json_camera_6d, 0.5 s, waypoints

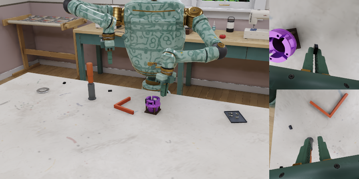R -133 -155 1520, 2 92 39, 16 38 -91, 18. L 159 24 1524, -8 92 38, 76 -19 63, 6. Base. Camera 705, -1 -92 -40
{"right": {"position": [-0.133, -0.155, 1.520], "rotation": [0.987, -0.081, 0.139, 0.160, 0.385, -0.909], "gripper": 0.018}, "left": {"position": [0.159, 0.024, 1.524], "rotation": [-0.650, -0.343, 0.678, 0.755, -0.193, 0.626], "gripper": 0.006}, "base": [0.000, 0.000, 0.000]}

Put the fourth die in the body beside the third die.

{"right": {"position": [-0.133, -0.155, 1.520], "rotation": [0.987, -0.081, 0.140, 0.161, 0.386, -0.908], "gripper": 0.018}, "left": {"position": [0.129, 0.014, 1.451], "rotation": [-0.381, -0.422, 0.823, 0.880, 0.108, 0.463], "gripper": 0.000}, "base": [0.000, 0.000, 0.000]}
